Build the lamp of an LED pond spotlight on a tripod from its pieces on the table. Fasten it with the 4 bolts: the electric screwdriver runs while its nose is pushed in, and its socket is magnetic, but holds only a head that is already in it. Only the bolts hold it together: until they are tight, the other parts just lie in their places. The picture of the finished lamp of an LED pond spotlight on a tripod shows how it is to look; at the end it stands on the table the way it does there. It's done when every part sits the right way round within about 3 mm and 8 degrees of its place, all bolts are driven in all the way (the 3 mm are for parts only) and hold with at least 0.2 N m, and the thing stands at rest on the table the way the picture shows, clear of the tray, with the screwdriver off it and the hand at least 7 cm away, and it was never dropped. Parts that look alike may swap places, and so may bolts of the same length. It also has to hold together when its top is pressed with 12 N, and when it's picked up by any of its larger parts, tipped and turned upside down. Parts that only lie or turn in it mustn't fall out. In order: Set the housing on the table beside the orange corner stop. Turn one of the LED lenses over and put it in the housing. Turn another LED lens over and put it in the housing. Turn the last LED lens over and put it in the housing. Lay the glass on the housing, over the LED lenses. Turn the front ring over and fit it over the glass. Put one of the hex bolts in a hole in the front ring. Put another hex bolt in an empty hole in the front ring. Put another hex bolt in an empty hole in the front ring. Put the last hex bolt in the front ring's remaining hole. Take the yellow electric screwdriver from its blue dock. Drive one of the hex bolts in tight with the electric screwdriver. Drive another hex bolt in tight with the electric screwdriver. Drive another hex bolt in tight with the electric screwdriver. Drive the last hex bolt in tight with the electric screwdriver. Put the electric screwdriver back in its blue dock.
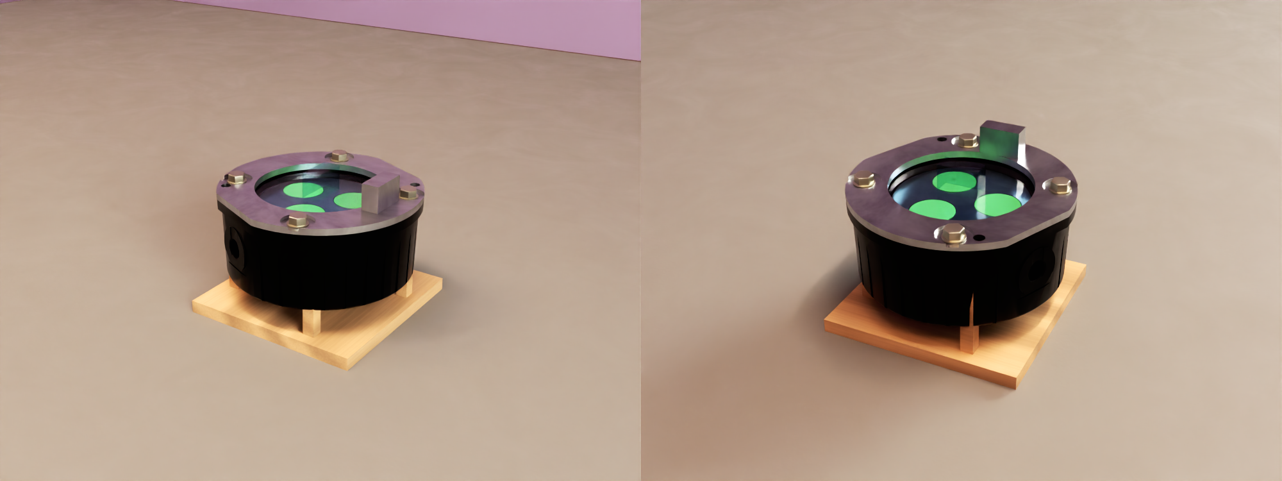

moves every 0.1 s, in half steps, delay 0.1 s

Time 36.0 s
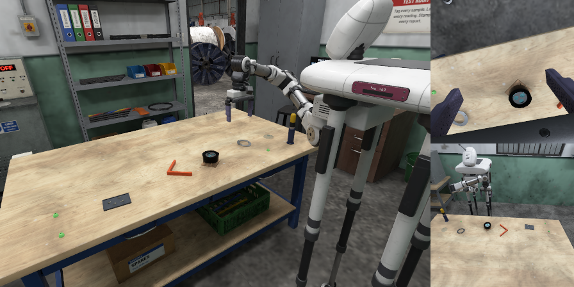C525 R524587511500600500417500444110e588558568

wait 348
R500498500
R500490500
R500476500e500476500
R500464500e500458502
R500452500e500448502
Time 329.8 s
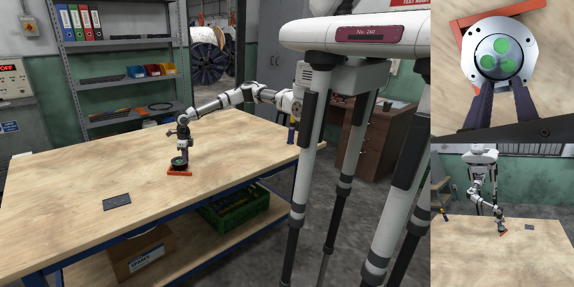C525 R456651534500600500513500599027e541567553

R500460498
R500480498
hold
hold
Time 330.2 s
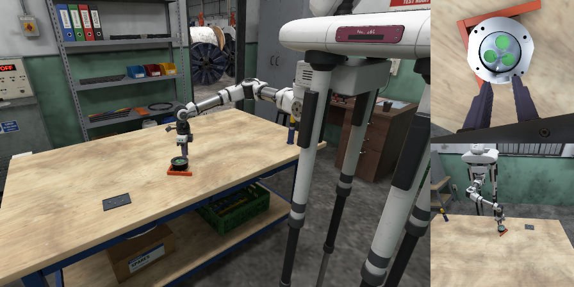C525 R456644533500600500513500599027e542563553

hold
hold
B502504500
B505511500
B508520500
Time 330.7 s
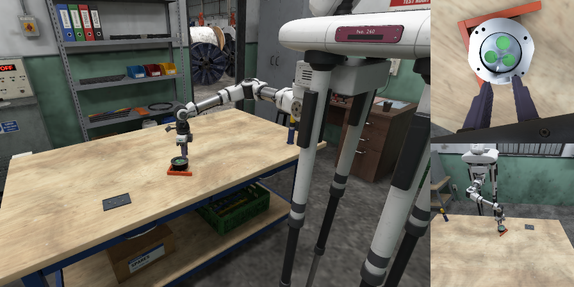C525 R454644533500600500513500599027e539563553

B511527500
B514533500
B515536500
B516538500
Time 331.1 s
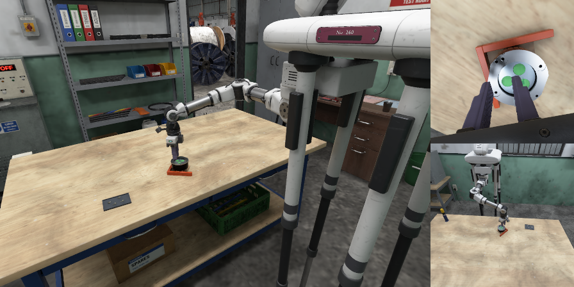C525 R442644530500600500513500599027e530563551

B516538500
B515536500
B513532500
B511527500
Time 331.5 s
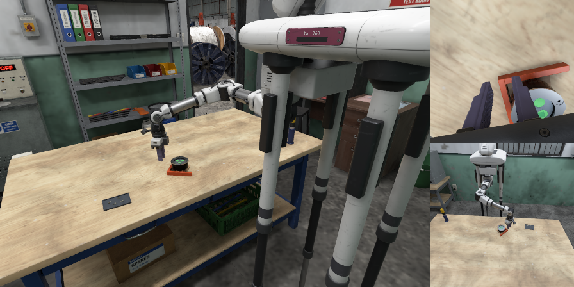C525 R423645527500600500513500599027e509563547

B509521500
B506513500
hold
hold
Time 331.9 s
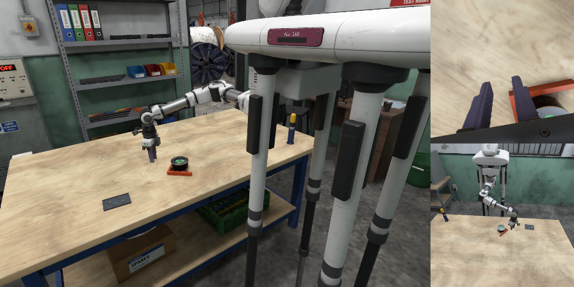C525 R416645525500600500513500599027e502563545

hold
hold
hold
hold
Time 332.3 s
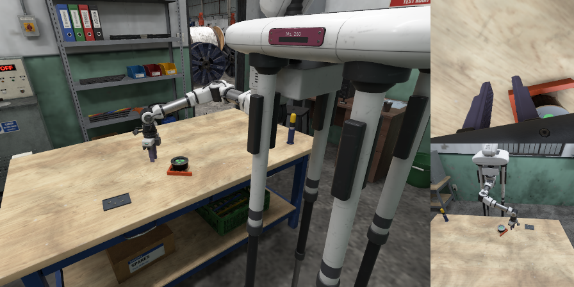C525 R417645525500600500513500599027e502563545

hold
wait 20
R500498500
R498494498500498500500
R492490488500490500504
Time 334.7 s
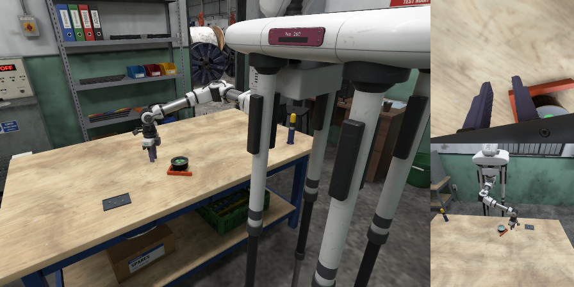C525 R417644525500600500513500599027e502563545

R485486474500480498500
R477486461500470498509
R473488455500464498500
R471492453500462498505
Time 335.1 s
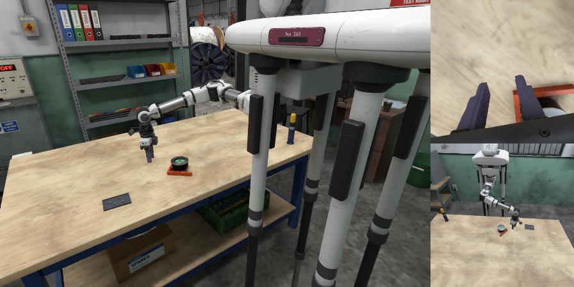C525 R413642519501600500495500600036e496562542

R472496451500462496500
R472498451500462496505
R472498451502462498500
R471500453502464498505
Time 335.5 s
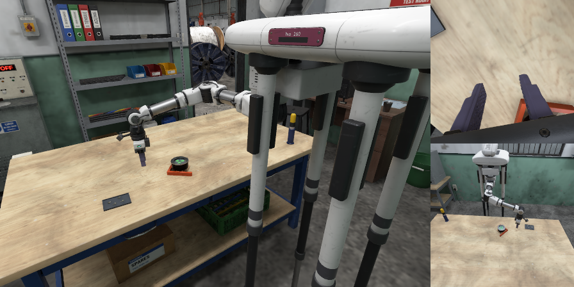C525 R407641510503600501471500596046e490563537

R473502453500464498500
R474504451500462498505
R474504451502462498500
R474506451502462498500
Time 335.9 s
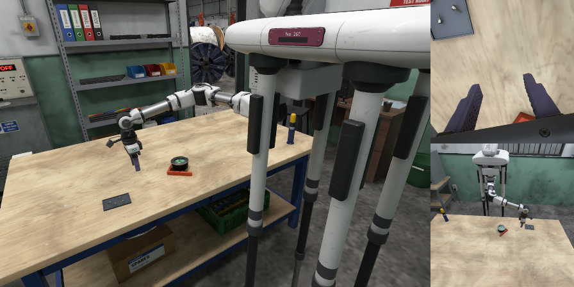C525 R401641498504600503442500581055e479564528

R474510451502462498500
R472512451502462498500
R472512451502462500500
R472514451502462500500
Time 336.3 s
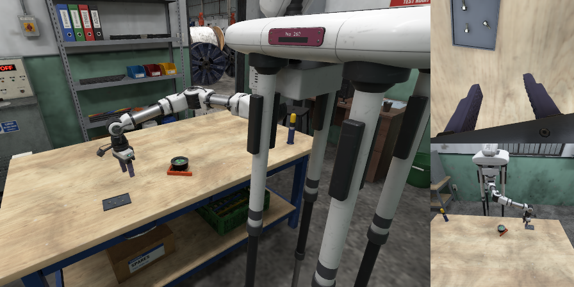C525 R395643489505600506424500564055e473565521

R472520451502462498500
R471528453502464498500
R473536453502464500500
R477542459502468500500
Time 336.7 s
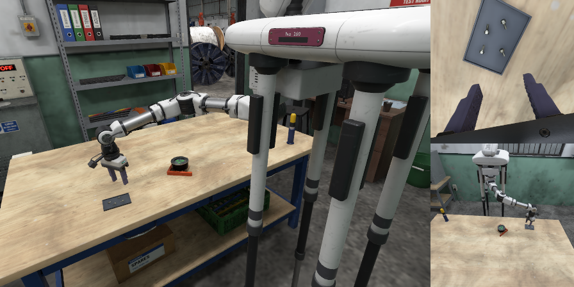C525 R388648477504600508407500537055e465570508

R485544472502478500500
R490536486502488502500
R496524494
R498512500
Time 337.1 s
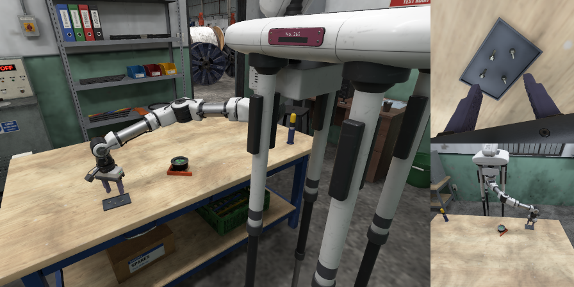C525 R385656472503599510403500524055e463574503

hold
hold
hold
hold
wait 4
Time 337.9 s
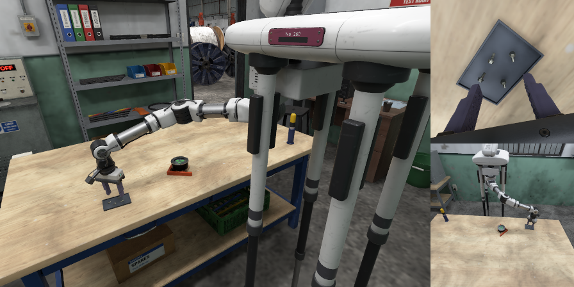C525 R385658472502599510403499524055e463574502

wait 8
R500500500500500500495
R502502500
R502506502500502500479
R500512504500504500500
R500516506500504500461
R502520504500504500500
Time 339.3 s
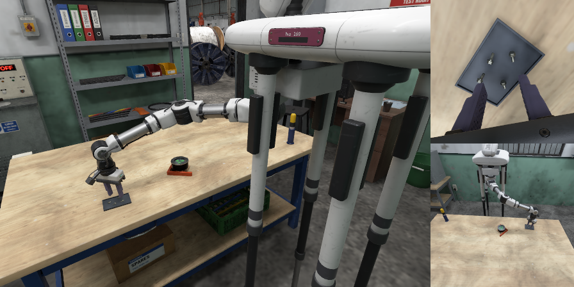C525 R385660473502599510403499526029e463576502

R502520504500504500486
R502518504
R500514502
R500510500
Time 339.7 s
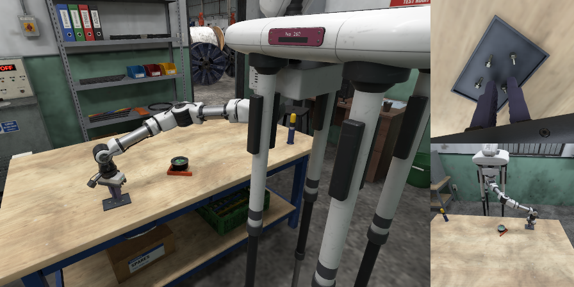C525 R386664473502599510404500527015e463578502

R500506498
hold
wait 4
R500502500
R500504500
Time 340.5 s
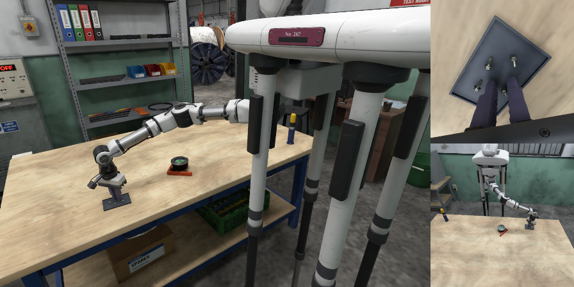C525 R386664473502599510404499527015e463578502

R500506500
hold
R500504500
hold
hold
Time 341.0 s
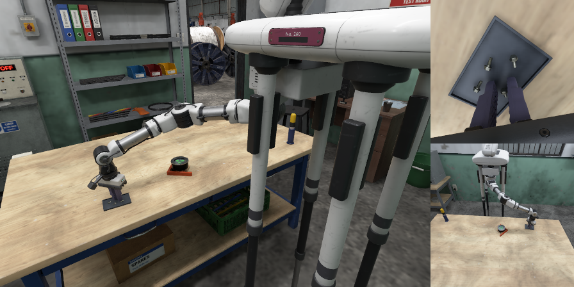C525 R386665473502599510404500527015e463579501

R500506500
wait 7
R500504500
R500502500500500498500
R500500500500500498485
hold
hold
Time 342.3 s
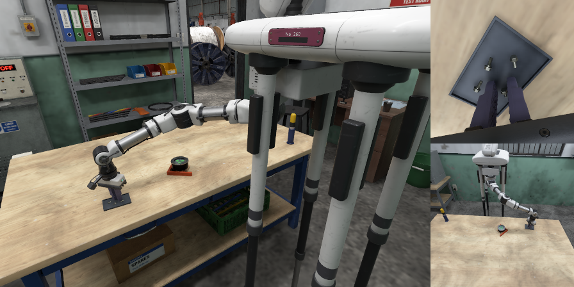C525 R386665473503599510404501527015e463579501

hold
hold
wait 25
R500496500
R500488500
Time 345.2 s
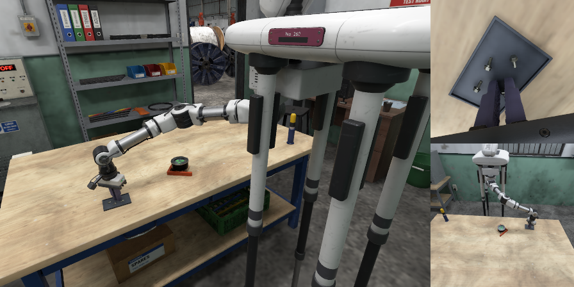C525 R386665473503599510404500527009e463578501

R502470502
R504454504498502500500
R518436515490504504500
R535428527480506505500
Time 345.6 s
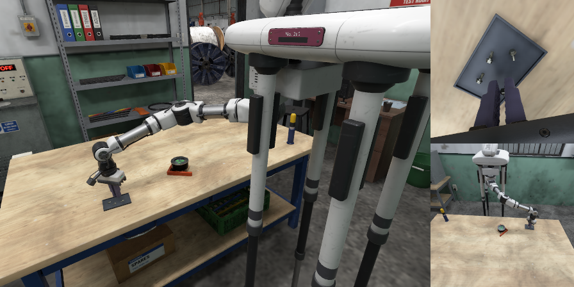C525 R386659474503599510404500528009e463575503

R551434542472510507500
R559448548468512509500
R560462550466512509500
R562470550466512511500
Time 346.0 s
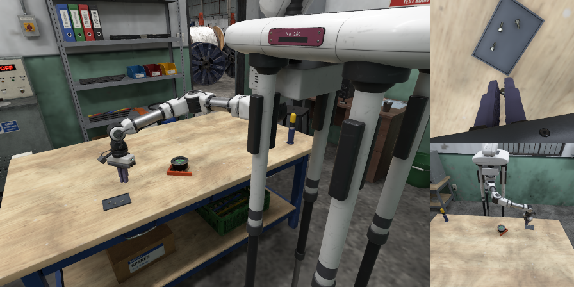C525 R397644483495599489406500535009e483570531

R562476552466512511500
R562480552466512513500
R560486550468512513500
R560488550468512513500
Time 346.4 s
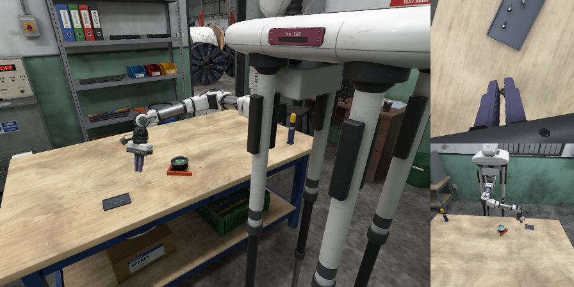C525 R409640492486594468409500542009e501574544

R560490550468512515500
R560494550467512517500
R560494550469512517500
R560496550469512517500
